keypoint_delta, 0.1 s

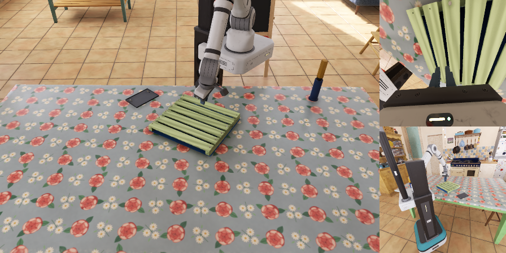R 62 788 1131, -5 93 38, -56 28 -78, 12. Base. Camera 1672, 0 64 77, 100 0 0

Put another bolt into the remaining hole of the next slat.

R441499534539496499539502501 B500500500
